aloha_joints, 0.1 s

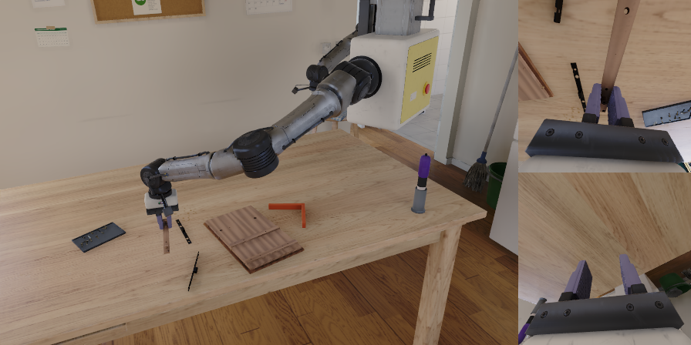R joints 104 44 -124 123 85 -64 47, 419 -201 211, 0 0 -100, 50 -87 0, 46. L joints 21 70 -31 64 76 -75 127, 411 694 88, 0 0 -100, 61 79 1, 15. Torso joints 537. Base. Camera -522 1317 763, 59 -68 -43, -77 -63 -4
[0.373, 1.224, -0.536, 1.119, 1.335, -1.308, 2.220, 0.16, 1.819, 0.772, -2.172, 2.148, 1.483, -1.117, 0.822, 0.49, 0.537, 0.000, 0.000, 0.000]

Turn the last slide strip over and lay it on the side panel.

[0.377, 1.242, -0.528, 1.138, 1.345, -1.330, 2.226, 0.00, 1.819, 0.773, -2.172, 2.148, 1.483, -1.117, 0.822, 0.49, 0.537, 0.000, 0.000, 0.000]
